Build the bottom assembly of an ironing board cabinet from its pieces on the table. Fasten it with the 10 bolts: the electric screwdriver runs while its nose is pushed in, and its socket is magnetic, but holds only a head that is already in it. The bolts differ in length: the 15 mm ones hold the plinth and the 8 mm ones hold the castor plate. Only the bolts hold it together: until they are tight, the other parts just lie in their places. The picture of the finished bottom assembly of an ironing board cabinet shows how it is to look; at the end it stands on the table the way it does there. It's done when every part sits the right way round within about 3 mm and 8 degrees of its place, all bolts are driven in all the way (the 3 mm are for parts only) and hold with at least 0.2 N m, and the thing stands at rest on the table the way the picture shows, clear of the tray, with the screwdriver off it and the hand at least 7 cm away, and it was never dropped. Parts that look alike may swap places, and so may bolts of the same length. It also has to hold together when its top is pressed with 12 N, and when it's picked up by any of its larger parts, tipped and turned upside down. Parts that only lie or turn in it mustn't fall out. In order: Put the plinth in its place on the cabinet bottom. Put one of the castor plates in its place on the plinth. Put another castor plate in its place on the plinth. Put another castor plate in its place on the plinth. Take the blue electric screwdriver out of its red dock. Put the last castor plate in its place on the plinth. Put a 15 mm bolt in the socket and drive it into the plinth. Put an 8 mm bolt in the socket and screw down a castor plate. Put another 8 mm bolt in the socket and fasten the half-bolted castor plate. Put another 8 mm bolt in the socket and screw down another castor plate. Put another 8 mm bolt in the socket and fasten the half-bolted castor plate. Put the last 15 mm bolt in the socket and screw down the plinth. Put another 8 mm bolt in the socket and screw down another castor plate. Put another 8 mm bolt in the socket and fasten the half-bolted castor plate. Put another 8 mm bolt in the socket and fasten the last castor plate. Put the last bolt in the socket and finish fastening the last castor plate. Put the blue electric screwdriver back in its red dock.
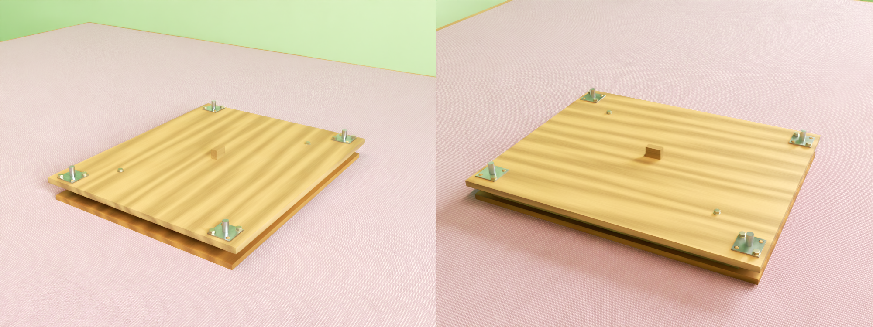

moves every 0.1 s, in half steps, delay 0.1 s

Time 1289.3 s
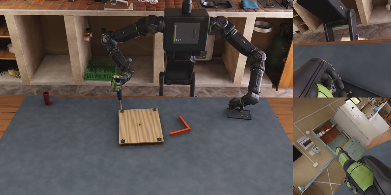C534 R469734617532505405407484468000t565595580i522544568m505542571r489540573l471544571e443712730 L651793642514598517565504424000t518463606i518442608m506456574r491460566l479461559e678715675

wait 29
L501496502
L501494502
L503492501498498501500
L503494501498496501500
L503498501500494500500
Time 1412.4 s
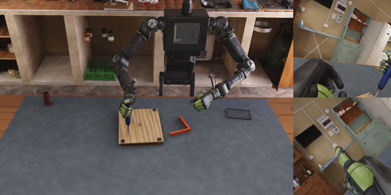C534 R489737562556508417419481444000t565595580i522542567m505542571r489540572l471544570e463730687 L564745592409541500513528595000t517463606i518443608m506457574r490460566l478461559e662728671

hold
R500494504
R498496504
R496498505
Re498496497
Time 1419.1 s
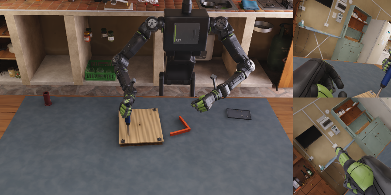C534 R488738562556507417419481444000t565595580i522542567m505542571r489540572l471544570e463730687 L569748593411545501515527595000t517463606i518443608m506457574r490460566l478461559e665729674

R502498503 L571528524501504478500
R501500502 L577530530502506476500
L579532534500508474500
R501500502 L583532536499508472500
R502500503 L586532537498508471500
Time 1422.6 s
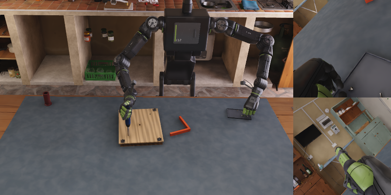C534 R488741562555509417419481444000t565595580i522542567m505542571r489540572l471544570e465731687 L662793629493600500554504584000t517463606i518443608m506457574r490460566l478461559e698703707

hold
hold
R499508503
hold
hold
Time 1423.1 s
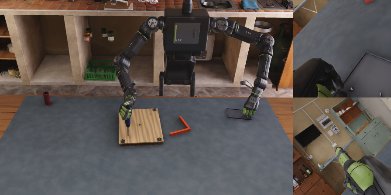C534 R488741562555509417419481444000t565595580i522542567m505542571r489540572l471544570e465731687 L662793629493600500554504584000t517463606i518443608m506457574r490460566l478461559e698703707

hold
hold
R500508504
hold
hold
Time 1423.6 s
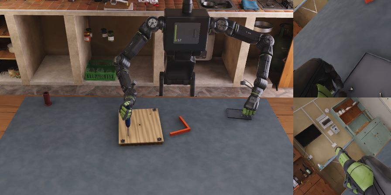C534 R488741562555509417419481444000t565595580i522542567m505542571r489540572l471544570e465731687 L662793629493600500554504584000t517463606i518443608m506457574r490460566l478461559e698703707

hold
hold
hold
hold
R499508505
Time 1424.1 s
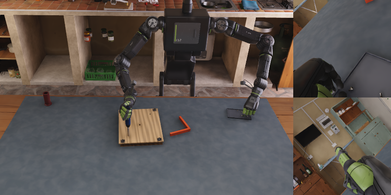C534 R488741562555509417419481444000t565595580i522542567m505542571r489540572l471544570e465731687 L662793629493600500554504584000t517463606i518443608m506457574r490460566l478461559e698703707

hold
hold
hold
hold
hold
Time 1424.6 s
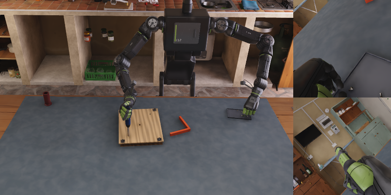C534 R488741562555509417419481444000t565595580i522542567m505542571r489540572l471544570e465731687 L662793629493600500554504584000t517463606i518443608m506457574r490460566l478461559e698703707

hold
R500508504
hold
Ri500501496m500501495
Rr499500495
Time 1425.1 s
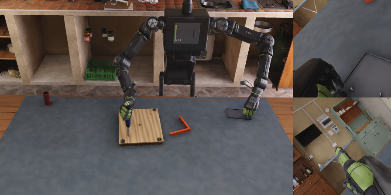C534 R489742562556509417420481444000t565595580i522542566m505542571r489540572l471544570e465731687 L662793629493600500554504584000t517463606i518443608m506457574r490460566l478461559e698703707

hold
hold
hold
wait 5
R499504505
R499500505
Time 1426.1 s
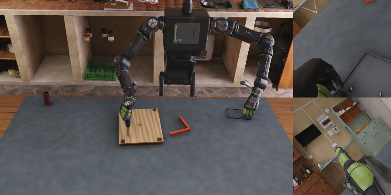C534 R488742562555509417419481444000t565595580i522542566m505542571r488539572l471544570e465731687 L662793629493600500554504584000t517463606i518443608m506457574r490460566l478461559e698703707

R499496505
R500490504
R499486503
R499484503
hold
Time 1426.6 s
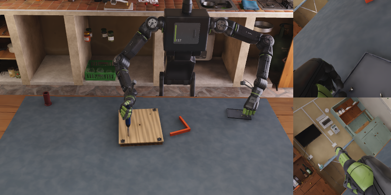C534 R488740562556508417419481444000t565595580i522542566m505542571r488539572l471544570e464730687 L662793629493600500554504584000t517463606i518443608m506457574r490460566l478461559e699703707

hold
L499498503
hold
hold
hold
R499490503
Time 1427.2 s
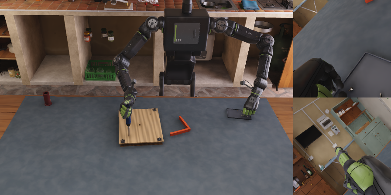C534 R489739562556507417419481444000t565595580i522542566m505542571r488539572l471544570e464730687 L662793629493600500554504584000t517463606i518443608m506457574r490460566l478461559e699703707

R498480504 L498500501
R497474502
R498480501
R498486501
hold
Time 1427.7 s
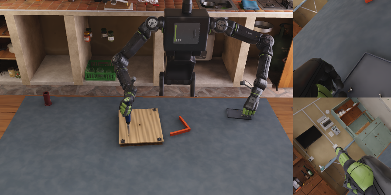C534 R488735562556507417419481444000t565595580i522542566m505542571r488539572l471544570e462729687 L662793629493600500554504584000t517463606i518443608m506457574r490460566l478461559e698703707

hold
hold
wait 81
L498498504499502498500
L496500505
L493502504500502500500
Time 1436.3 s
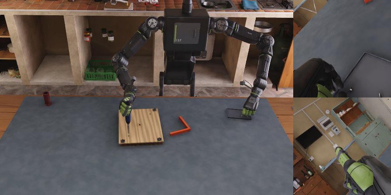C534 R488735562556507417419481444000t565595580i522542566m505542571r488539572l471544570e462728687 L661794629494600499555504583000t517463606i518443608m506457574r490460566l478461559e698703707

L489506505500504500500
L488508507500506500500
L490508506
L493508504500504500500
L498508504500508500500
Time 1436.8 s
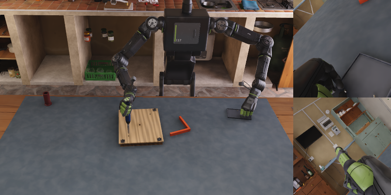C534 R488735562556507417419481444000t565595580i522542566m505542571r488539572l471544570e462728687 L659796630494600500558504581000t517463606i518443608m506457574r490460566l478461559e698704706

L502506503500516500500
L503502505500526500500
L503498505500534500500e494512490
L503498505500538500500
L502498503500540500500
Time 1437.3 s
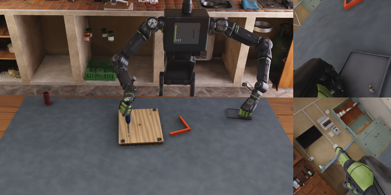C534 R488735562556507417419481444000t565595580i522542566m505542571r488539572l471544570e462728687 L660797631494600501574503567000t517463606i518443608m506457574r490460566l478461559e696708705

L502498503500538500500
L502496503500534500500
L502496503500524500500
L502498503500514500500
hold
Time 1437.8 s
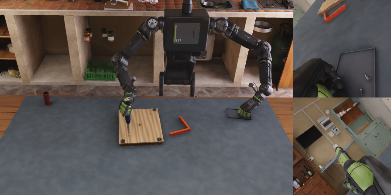C534 R488735562556507417419481444000t565595580i522542566m505542571r488539572l471544570e462728687 L660797631494600503591504542000t517463606i518443608m506457574r490460566l478461559e694712701

hold
hold
L498494501
L499490498503500501500
L501488497507500503500
L502488496510500505500
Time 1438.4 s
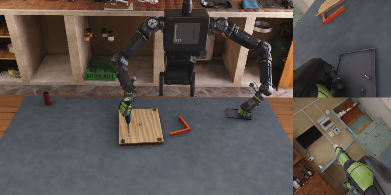C534 R488735562556507417419481444000t565595580i522542566m505542571r488539572l471544570e462728687 L660796631494600505591504541000t517463606i518443608m506457574r490460566l478461559e693712700

L503488493510500505500
L504490491512500504500
L502490492512500504500
L501492495510500505500
L501494497507500503500
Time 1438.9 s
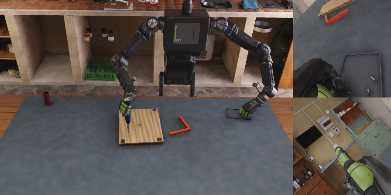C534 R488735562556507417419481444000t565595580i522542566m505542571r488539572l471544570e462728687 L661794629489598515591504542000t517463606i518443608m506457574r490460566l478461559e691714695

hold
hold
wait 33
L500500504500502500500
L499504505
L497508507500504500500
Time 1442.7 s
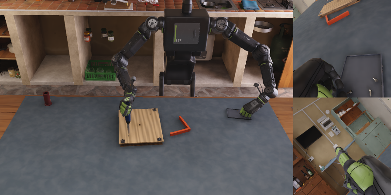C534 R488735562556507417419481444000t565595580i522542566m505542571r488539572l471544570e462728687 L661794629489598517591503541000t517463606i518443608m506457574r490460566l478461559e690715694

L495510508500504500500
L497510507500504500500
L498508504
L499506503
L499506503
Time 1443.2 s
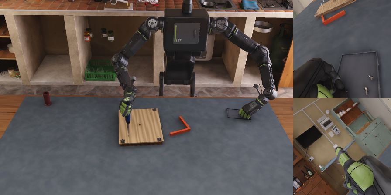C534 R488735562556507417419481444000t565595580i522542566m505542571r488539572l471544570e462728687 L660797630489598518592503538000t517463606i518443608m506457574r490460566l478461559e689716693

L499504503
L499502503
hold
hold
Lt500501501
hold
hold
hold
Lt500501502
hold
hold
L499502503t500502502
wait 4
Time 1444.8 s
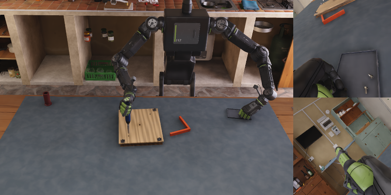C534 R488735562556507417419481444000t565595580i522542566m505542571r488539572l471544570e462729687 L660797630489598518592503538000t518463606i518443608m506457574r490460566l478461559e689717693

hold
hold
Lt499503502
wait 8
Lt499498501i500505500
Lt500496500i501505500
Li501505500
Lt500497500
Lt500502500i500501499
Lt500501500m500500499r500500499l500500499
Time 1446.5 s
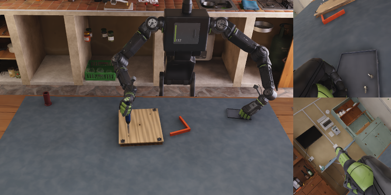C534 R488735562556507417419481444000t565595580i522542566m505542571r488539572l471544570e462729687 L661798630489598518592503539000t518460606i519447608m506457574r490460566l478461559e689717693

Lm500500498
Li500501500
Lr500500499l501500499
hold
hold
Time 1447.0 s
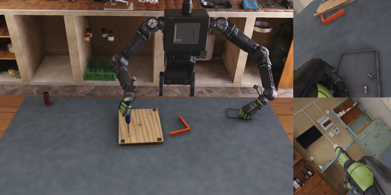C534 R488735562556507417419481444000t565595580i522542566m505542571r488539572l471544570e462729687 L661798630489598518592503539000t518461606i519448608m507457573r490460564l479461558e689717693

Lm500500499
hold
hold
hold
hold
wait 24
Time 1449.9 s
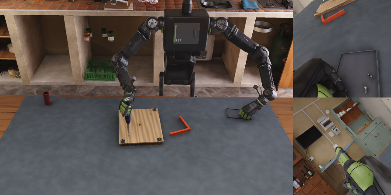C534 R488735562556507417419481444000t565595580i522542566m505542571r488539572l471544570e462729687 L661798630489598518592503539000t518461606i519448608m507456572r490460564l479461558e689717693

hold
hold
hold
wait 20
Lt500499500i500501499r500500499
Lm500500499l500500499
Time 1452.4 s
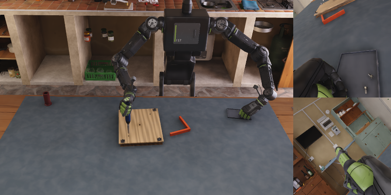C534 R488735562556507417419481444000t565595580i522542566m505542571r488539572l471544570e462729687 L661798630489598518592503539000t518461606i519448608m507456572r490460564l479461558e689717693

Lr500500499
Lm500500499r500499499
hold
L499498503m500500499l500500499
L499496503r500500499
L499494503
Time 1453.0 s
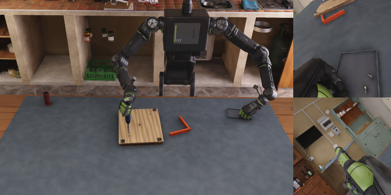C534 R488735562556507417419481444000t565595580i522542566m505542571r488539572l471544570e462729687 L661798630489598518592503538000t518461606i519448607m507456570r490459562l479461556e689717693

L499492503
L499490503
hold
hold
hold
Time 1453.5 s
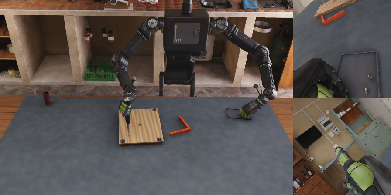C534 R488735562556507417419481444000t565595580i522542566m505542571r488539572l471544570e462728687 L660796630489598518592503539000t518461606i519448607m507456570r490459562l479461556e689716694

hold
L498496501
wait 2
Li500501500
L501492502
L501486502
L498488501
hold
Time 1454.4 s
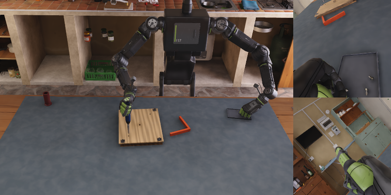C534 R488735562556507417419481444000t565595580i522542566m505542571r488539572l471544570e462728687 L661795630489598518592503538000t518461606i519448608m507456570r490459562l479461556e690715694

hold
Lr500500501
hold
hold
hold
hold
Ll500500501
Lm500500501
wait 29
R499496503
R503490505500500500500 L498494501500498500500
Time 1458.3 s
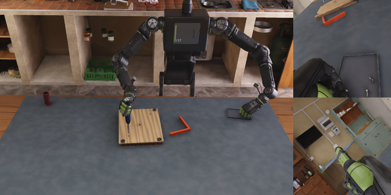C534 R488735562556507417419481444000t565595580i522542566m505542571r488539572l471544570e462728687 L660795630489598518592503538000t518461606i519448608m507456571r490459563l478461557e690715694

R508484509499498498500 L493490500500494500500
R518478515500494496500 L486488497498488501500
R531472523499488494500 L478486495498482501500
R545468531496484490500 L469486491500474500500
R557466536494480487500 L462484488501470502500e510486508
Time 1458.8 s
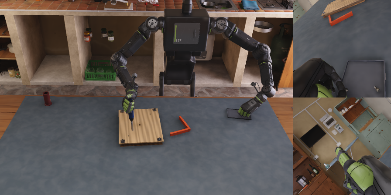C534 R496729567562502422423484438000t565595580i522542566m505542571r488539572l471544570e460728690 L655792628486598516586504551000t518461606i519448608m507456571r490459563l478461557e692713697

R564466540495478484500 L459486487502468503500
R568466543495476484500 L458486486502466503500
R568470543495476484500e506512513 L457488487506466506500
R567468541495476484500e511516510 L459488487509466511500
R566470539495476484500e517522508 L461490486511470514500
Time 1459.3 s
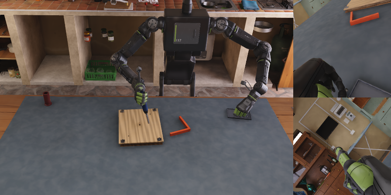C534 R512721577575489435434491425000t565595580i522542566m505542571r488539572l471544570e460730693 L645789624478596515568504573000t518461606i519448608m507456571r490459563l478461557e693711698

R566472539493476485500e523528507 L467492488512472516500
R566472539492476484500e531532509 L469492488510474517500
R566474539494476483500e537534508 L473492491510478517500
R567476536495476484500e533526501 L477494493510480517500
R568476534493476485500e512502485 L480494494509482515500
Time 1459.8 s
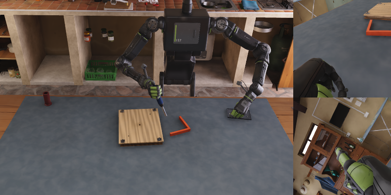C534 R533713588585472456453495412000t565595580i522542566m505542571r488539572l471544570e469739696 L635787621458589518546504588000t518461606i519448608m507456571r490459563l478461557e691713696

R565476533492476484500 L481494495507484515500
R565476533494474483500 L481494495507484515500
R565478533495474484500 L482496494507484515500
R565476530495476484500 L484494496504486514500
R566478528494476483500 L485496498503488512500
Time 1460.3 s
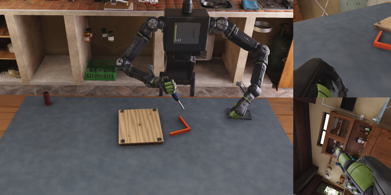C534 R551707597587457477473496404000t565595580i522542566m505542571r488539572l471544570e469735688 L630786619444581516533503594000t518461606i519448608m507456571r490459563l478461557e690716697

R568480527492476484500 L484494496505488511500
R567480525493476485500 L485494495505488511500
R565480526495476484500 L486496497503488512500
R564482524495476484500 L487496498503488512500
R560484522493478485500 L485496498502490511500
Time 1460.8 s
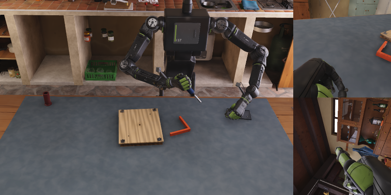C534 R570702604582442499494493400000t565595580i522542566m505542571r488539572l471544570e477733677 L626785617433574512521503598000t518461606i519448608m507456571r490459563l478461557e689718698

R551486518495482489500 L485496498502490511500
R539490514498486492500 L486494497502490511500
R524492509497492495500 L487494498502490511500
R513494506498496497500 L486496499502490511500
R503496505499498498500 L487496498502490511500
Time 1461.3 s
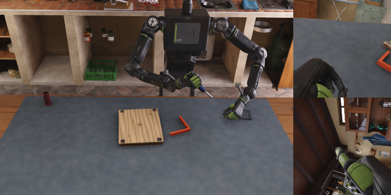C534 R579700607577437510504489401000t565595580i522542566m505542571r488539572l471544570e484733671 L623784616425566507512502599000t518461606i519448608m507456571r490459563l478461557e688721699

L487496498501490509500
L486496499501492509500
R498496501 L485496498500492512500
L485496498500492512500
L485496498500494512500
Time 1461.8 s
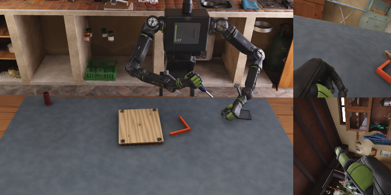C534 R580700607577436510504489401000t565595580i522542566m505542571r488539572l471544570e484733671 L619784615419558502504502600000t518461606i519448608m507456571r490459563l478461557e686726701

L484496496500494512500
L485496498501494513500
L483494499501494513500
L482494497500494512500
L481494495501494513500
